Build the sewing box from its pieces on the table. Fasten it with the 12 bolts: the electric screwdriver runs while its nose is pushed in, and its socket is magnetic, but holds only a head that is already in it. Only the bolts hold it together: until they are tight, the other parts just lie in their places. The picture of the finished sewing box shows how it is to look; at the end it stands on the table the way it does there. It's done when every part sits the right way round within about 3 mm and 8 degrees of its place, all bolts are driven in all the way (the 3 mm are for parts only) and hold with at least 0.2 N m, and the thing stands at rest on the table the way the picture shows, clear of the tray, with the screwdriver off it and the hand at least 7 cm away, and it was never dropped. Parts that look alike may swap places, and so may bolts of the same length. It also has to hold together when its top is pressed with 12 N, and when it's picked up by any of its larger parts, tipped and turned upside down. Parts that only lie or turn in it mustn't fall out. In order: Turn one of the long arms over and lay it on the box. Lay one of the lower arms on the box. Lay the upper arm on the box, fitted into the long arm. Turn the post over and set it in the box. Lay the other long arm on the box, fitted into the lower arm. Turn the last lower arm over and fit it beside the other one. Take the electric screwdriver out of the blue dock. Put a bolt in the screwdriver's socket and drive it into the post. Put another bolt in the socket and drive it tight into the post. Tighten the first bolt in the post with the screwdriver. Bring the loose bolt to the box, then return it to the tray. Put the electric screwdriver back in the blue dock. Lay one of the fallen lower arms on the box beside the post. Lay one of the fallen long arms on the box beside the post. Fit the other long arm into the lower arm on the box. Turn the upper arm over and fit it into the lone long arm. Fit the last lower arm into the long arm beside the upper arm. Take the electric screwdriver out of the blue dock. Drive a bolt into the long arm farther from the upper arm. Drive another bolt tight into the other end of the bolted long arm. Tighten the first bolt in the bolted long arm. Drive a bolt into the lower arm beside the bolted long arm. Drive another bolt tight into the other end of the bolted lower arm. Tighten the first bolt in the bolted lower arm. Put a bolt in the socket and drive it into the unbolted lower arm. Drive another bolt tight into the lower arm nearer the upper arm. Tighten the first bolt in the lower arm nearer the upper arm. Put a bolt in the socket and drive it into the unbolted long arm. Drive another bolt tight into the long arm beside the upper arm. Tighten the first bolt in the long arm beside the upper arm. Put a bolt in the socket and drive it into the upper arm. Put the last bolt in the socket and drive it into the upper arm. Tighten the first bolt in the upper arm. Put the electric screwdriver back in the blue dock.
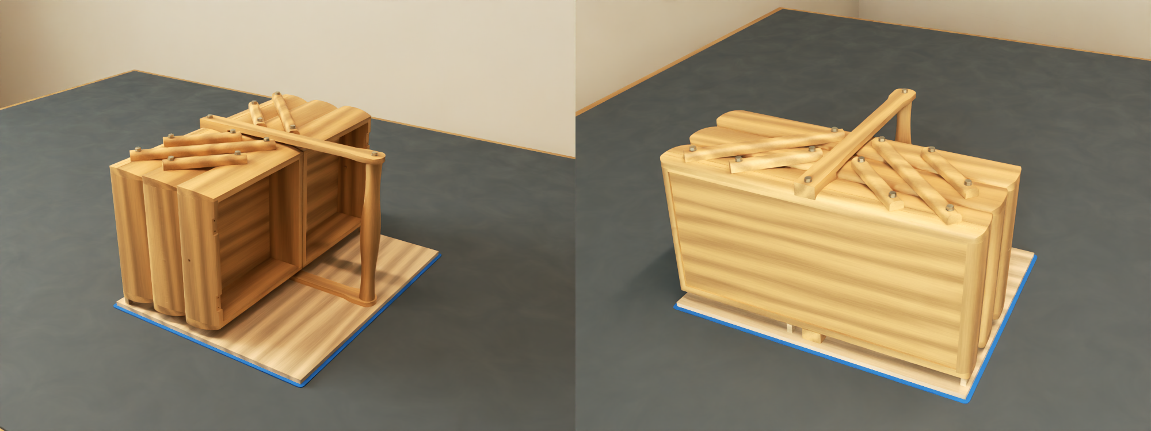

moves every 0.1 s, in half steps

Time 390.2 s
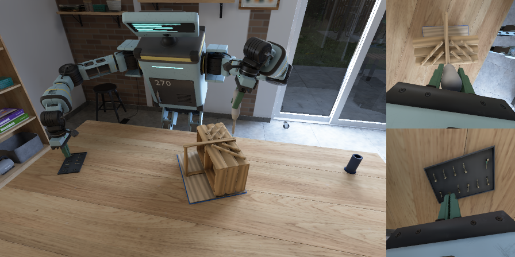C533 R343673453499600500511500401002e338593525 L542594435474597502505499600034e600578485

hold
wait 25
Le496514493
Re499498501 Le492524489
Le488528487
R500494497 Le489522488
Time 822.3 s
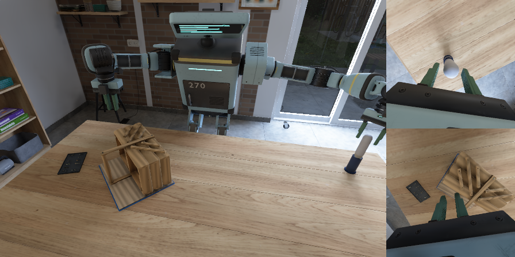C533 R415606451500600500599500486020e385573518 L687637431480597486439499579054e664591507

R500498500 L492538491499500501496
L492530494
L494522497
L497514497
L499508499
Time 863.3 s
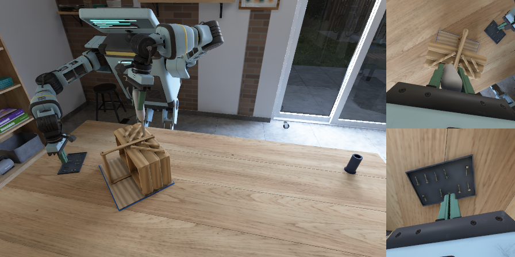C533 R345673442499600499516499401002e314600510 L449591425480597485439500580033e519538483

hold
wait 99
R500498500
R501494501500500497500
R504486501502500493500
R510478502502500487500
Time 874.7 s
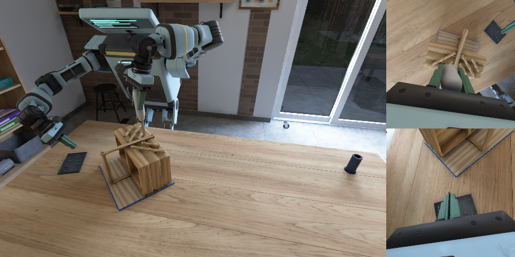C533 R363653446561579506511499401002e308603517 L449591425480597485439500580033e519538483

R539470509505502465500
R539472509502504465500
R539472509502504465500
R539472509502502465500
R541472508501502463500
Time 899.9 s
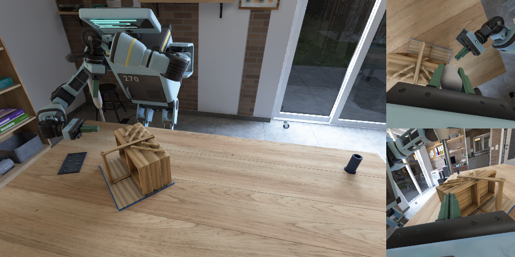C533 R393631451600503504504500400002e316625523 L395588448480597485440500580033e475564467

L442502514e450490509
Re499500501 L467504506
L486504503
hold
hold
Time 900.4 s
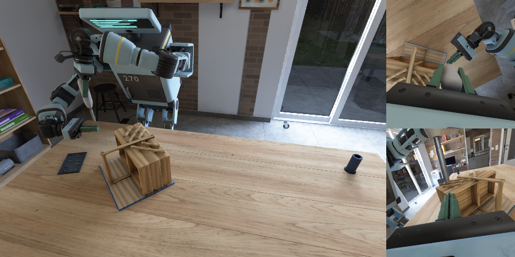C533 R393631451600503504504500400002e316625523 L389589449480597484440500580033e472563467

hold
hold
hold
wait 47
L503506503
L506516506
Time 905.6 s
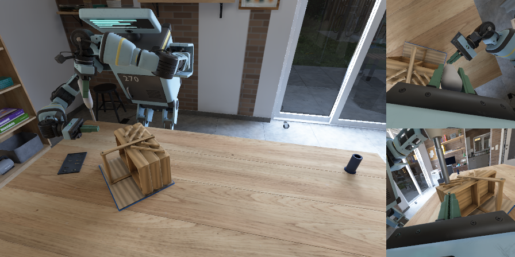C533 R393631451600503504504500400002e316625523 L389590449479597484440500580033e472563467

L504520504
L501516501
L500514500
L501516501
L501514501
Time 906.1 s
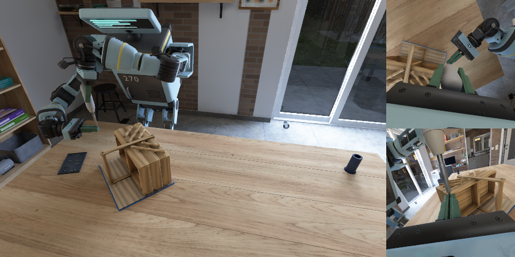C533 R393631451600503504504500400002e316625523 L389595450479597484440500580033e473567466

L500512500
R500494500 L500512500
L500510500
L500510500
L500512500
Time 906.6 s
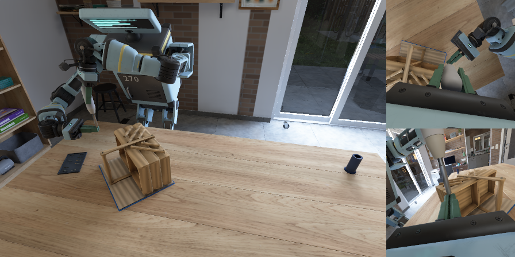C533 R393631451600504504504500400002e316625523 L389597450479597484440500580033e474568466

L500512500
L500512500
hold
hold
hold
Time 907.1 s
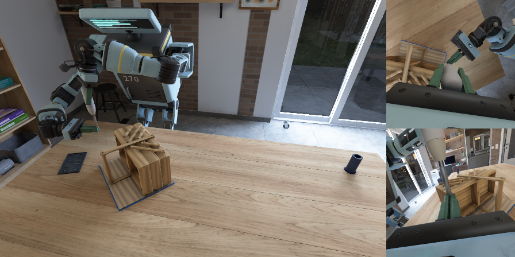C533 R393631451600504503503500400002e316625523 L389597450479597484439500580033e474568466

hold
hold
hold
L500508500
hold
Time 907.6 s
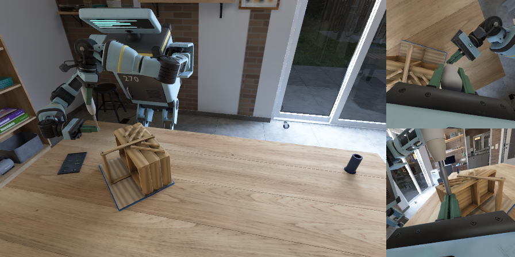C533 R393631451600504503503500400002e316625523 L389597450480597484439500580033e474568466

hold
hold
hold
hold
hold
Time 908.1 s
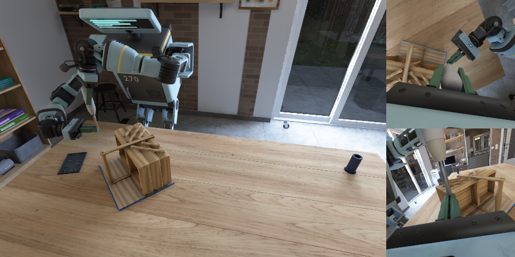C533 R393631451600504503503500400002e316625523 L390597450479597484439500580033e474568466

hold
hold
hold
hold
hold
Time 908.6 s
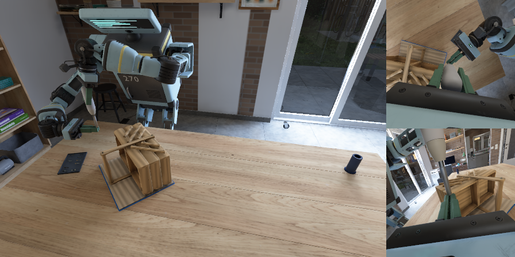C533 R392631451600504503503500400002e316625523 L389597450479596484440500580033e474568466

hold
hold
hold
hold
L500502500
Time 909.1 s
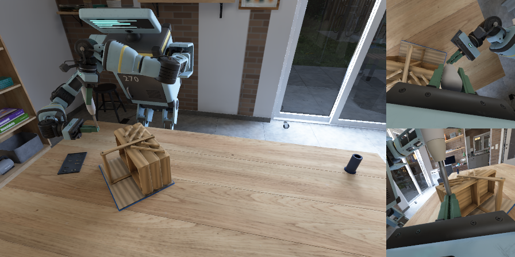C533 R393631451600504504504500400002e316625523 L389597450479597485440500580033e474568466

L500496500
L500494500
R500500500500500500524
hold
hold
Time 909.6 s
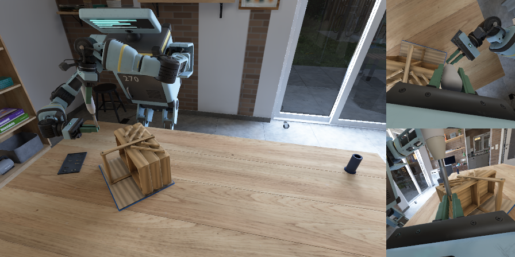C533 R393631451600504504504500400017e316625523 L390596450480597484440500580033e474568466

hold
hold
hold
hold
R497500500 L501484499
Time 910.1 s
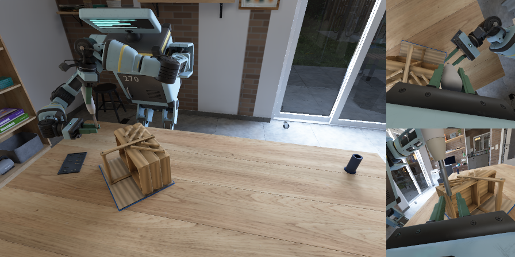C533 R393631451600504504504500400026e316625523 L390596450480597484440500580033e474568466

R492500500 L504466499
R483502500 L519462493
R475504500500500506500 L537472484
R468508495500500514500 L560486470
R465514492500500523503 L579494461
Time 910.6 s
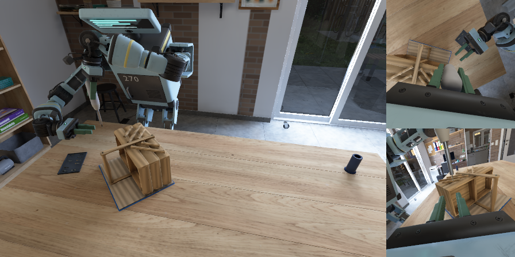C533 R385633450599513503504500400027e313621523 L402590444479597484440500580033e484566466

R468522489501500530500 L589502456
R468524487499500534497 L591502454e579510499
R471528487498500538500 L591500454
R472530485499500540500 L590500455
R473526481499500540497 L590500455
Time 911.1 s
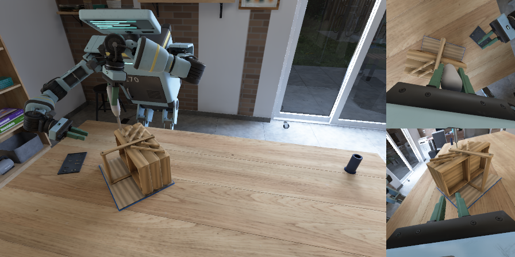C533 R378639446590543503503500400021e310614520 L425590433479597484440500580033e500569466

R475532483501500538500 L591504454e568508513
R476532481499500537497e507466482 L591502454
R476534481498500538500 L591500457
R481532480498500538496 L589498456499500501500
R481542483501500538500 L590508455
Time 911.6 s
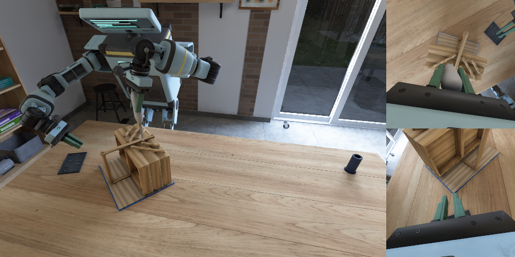C533 R372649441570572502504499400014e312605514 L450592421479596484440500580033e517571471

R481534480499500540500 L587500455
R482534481499500540500 L583502459
R483534483499502540500 L567506469
R483534483499500537500 L544510480
R482536484499500537503 L523510489
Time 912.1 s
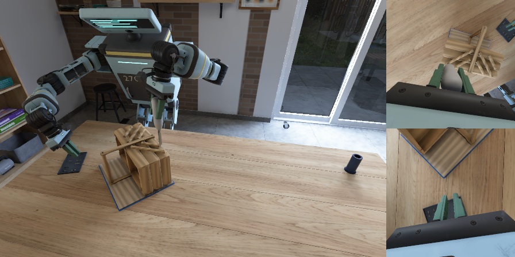C533 R367659436540592501504499400014e318599508 L468594413479596484440500580033e525573474

R482536487499500540500 L507508496
R483536488499500540497 L499504501
R483536488499500537500
R483534491499500534500
R487530493499500528500 L500498500
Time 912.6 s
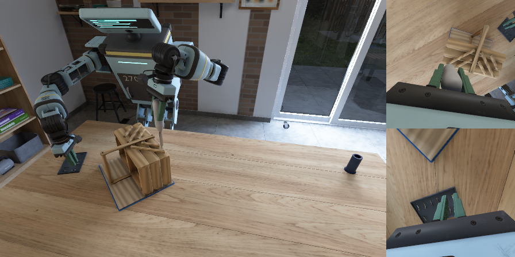C533 R363668433507600500504500400014e327597502 L468595413479596484440500580033e526574475

R492524494500500520500
R496518499500500511500
R499510501499500504503
R499504501
hold
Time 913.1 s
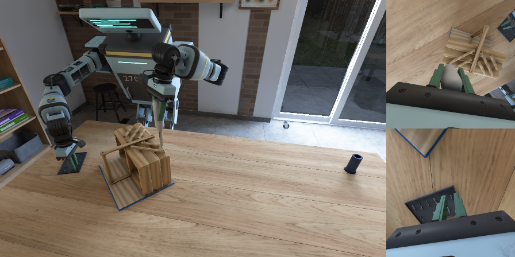C533 R362672432499600499504499400017e330598500 L468595413479596484440500580033e526574475

R500500500500500500497
hold
hold
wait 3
R500500500500500500503
hold
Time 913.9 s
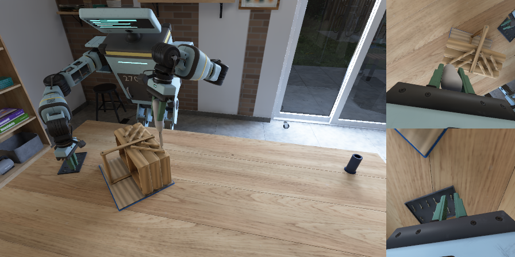C533 R362672432499600499504499400017e330598500 L468595413479596484440500580033e526574475

R501500501500500500497
hold
R500500500
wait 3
R500500500500500500503
hold
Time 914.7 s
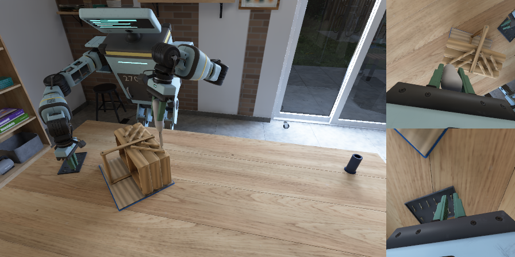C533 R362672432499600499504499400017e331598500 L468595413479596484440500580033e526574475

R500500500500500500497
hold
hold
hold
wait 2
R500500500500500500503
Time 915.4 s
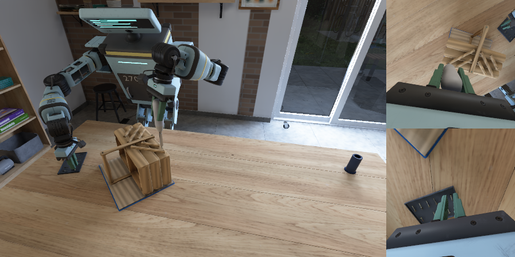C533 R362672432499600499504499400015e331598500 L468595413479596484440500580033e526574475

R497506500500494500500
R493514501500486500497
R493518501500484500500
R493518501500484500500
R496512501
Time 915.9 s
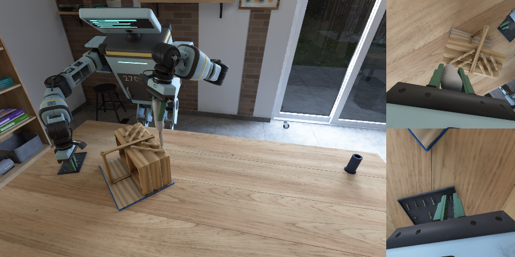C533 R360676432499600499516499401014e331600501 L468595413479596484440500580033e526574475

R499508501
R500504503
R500502506500500500503
R498498507
R498498507500500500497
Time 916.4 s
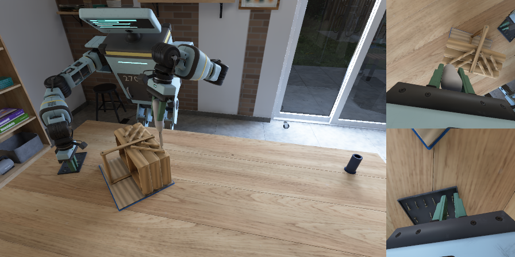C533 R360676433499600499516499401017e330600501 L468595413479596484440500580033e526574475

R498498507
R498500507500500500497
R499500504
hold
R504492499
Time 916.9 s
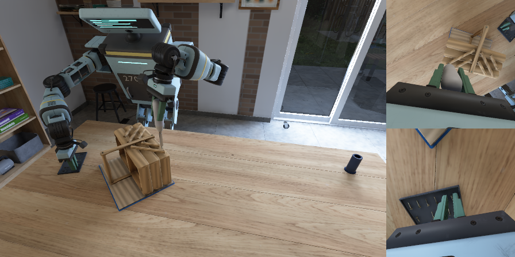C533 R360676434499600499516499401013e328600502 L468595413479596484440500580033e526574475

R509482497
R510478499500500500503
R508480500
R504486499500500500497
hold
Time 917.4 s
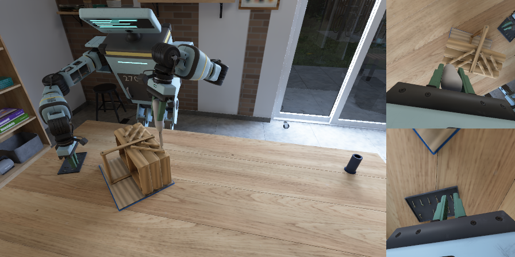C533 R362672434499600499516499401013e328598501 L468595413479596484440500580033e526574475

R500500500500500500497
hold
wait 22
R497504500500498500500
R494506500500496500500
R492506500
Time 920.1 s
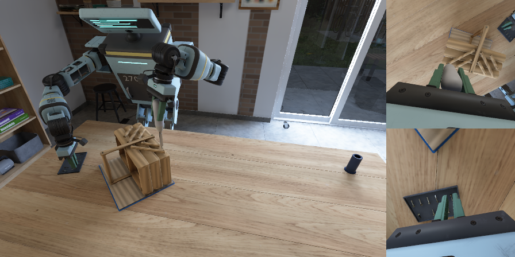C533 R361672434499600499518499402012e328598501 L468595413479596484440500580033e526574475

R492506500500496500500
R492506500
R492506500500496500500
R492506500
R492508500500496500500
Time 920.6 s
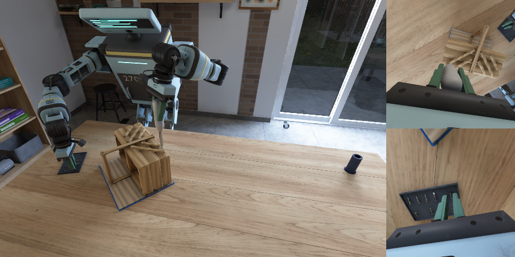C533 R359674434499600499521499402012e328599502 L468595413479596484440500580033e526574475

R492508500
R492508500500498500500
R494508500
R497508500500498500500
R500508500
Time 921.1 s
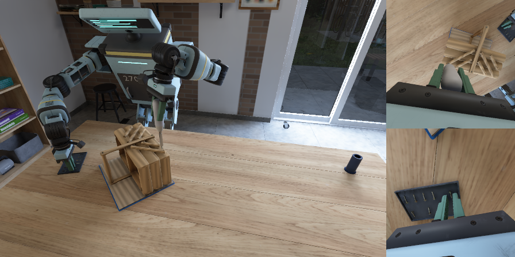C533 R357676434499600499523499403012e328600502 L468595413479596484440500580033e526574475

R500506500
R500504500
R500504500
R500504500
R500504500
hold
R500500500
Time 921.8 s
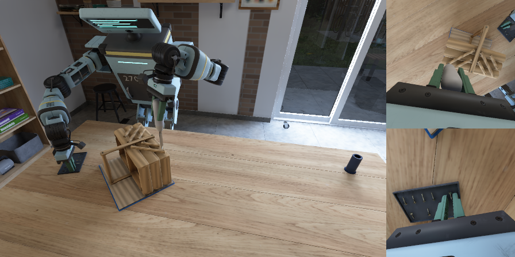C533 R357678434499600499523499403012e329601502 L468595413479596484440500580033e526574475

hold
hold
hold
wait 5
R500500500500500500497
hold
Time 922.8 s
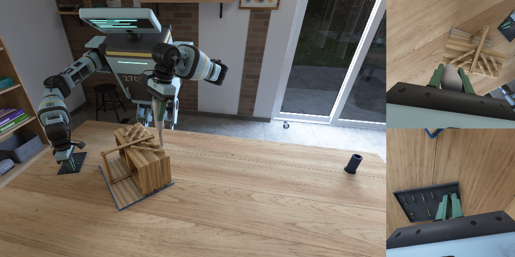C533 R357678434499600499523500403008e329601502 L468595413479596484440500580033e526574475

R500500500500500500497
hold
R500500500500500500497
hold
R500498500
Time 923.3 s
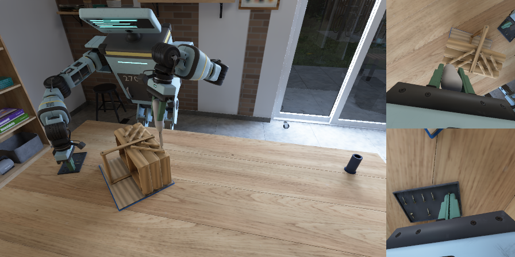C533 R357678433499600499523500403001e329601502 L468595413479596484440500580033e526574475

R500494500
R500490500
R500486500500500500507
R500484500
R500484500
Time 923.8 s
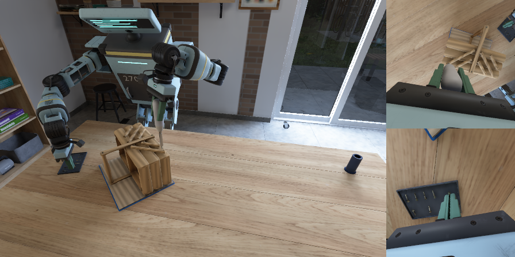C533 R357674433499600499523499403002e328599502 L468595413479596484440500580033e526574475

R501488501
hold
hold
hold
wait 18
Le497508497
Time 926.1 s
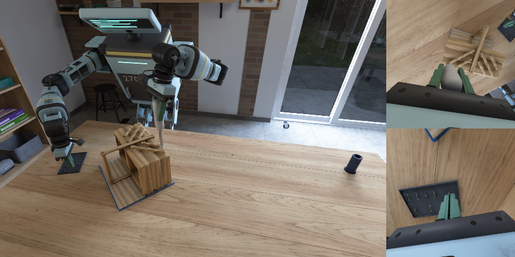C533 R357673433499600499523500403002e327599502 L468595413479596484440500580033e526574475

Le490522493
Le485532493
R499496499 Le482532493
Le480532491
Le478534491
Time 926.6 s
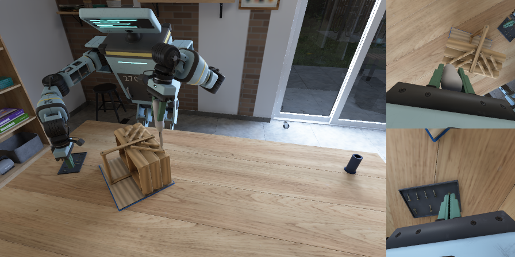C533 R357673434499600500523500403002e327599502 L468595413479597484440500580033e522582473

Le476530492
Le476530492
Le476528492
hold
hold
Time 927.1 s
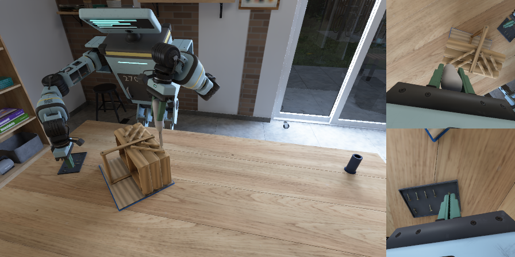C533 R357673433499600499523500403002e327599502 L468595413479596484440500580033e516589471

hold
hold
hold
hold
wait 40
L503500503
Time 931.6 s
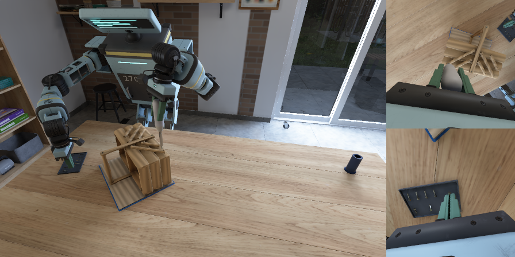C533 R357673433499600499523500403002e327599502 L468595413479596484440500580033e516588471

L507502504
L508504506
L504504504
L501502501
hold
hold
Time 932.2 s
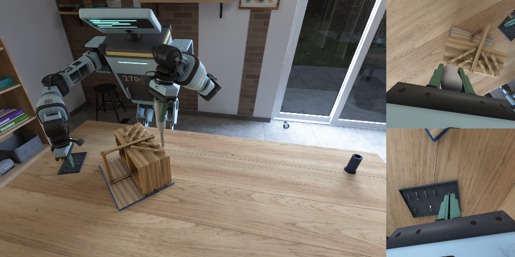C533 R357673433499600499523500403002e327599502 L469596414479596484440500580033e518590471

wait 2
Le493508498
hold
L499500501
hold
L500500500
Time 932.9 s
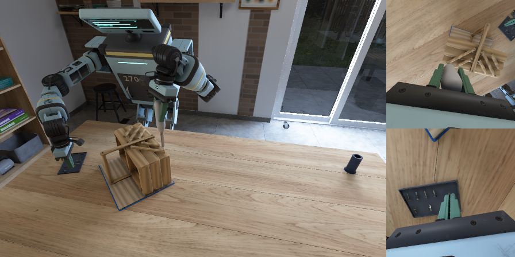C533 R357673433499600499523500403002e327599502 L469596414479596484440500580033e517591471

L500502500
L500502500
L500502500
L499502499
L499502499
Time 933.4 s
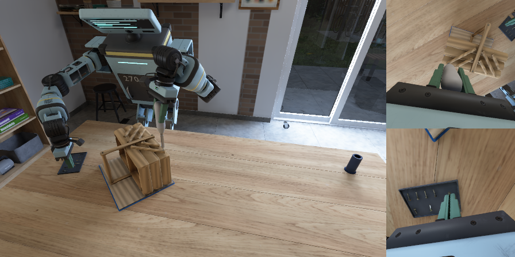C533 R357673433499600499523500403002e327599502 L469598413479596484440500580033e517591471

hold
L499502501
L499502501
L500502500
L501502501
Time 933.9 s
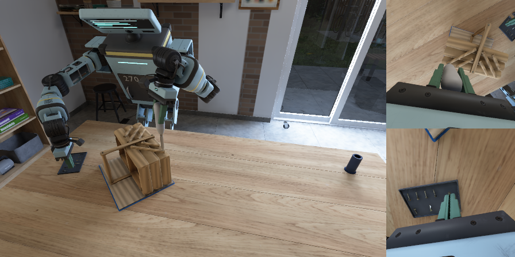C533 R357673433499600499523500403002e327599502 L469598413479596484440500580033e517592471

L501502501
L501502501
hold
L500502500
L500502500
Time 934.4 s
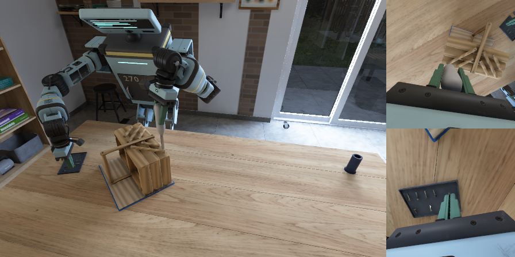C533 R357673433499600499523500403002e327599502 L469600413479596484440500580033e517593472

L500502500
L501500501
L500502500
L500502500
L500502500
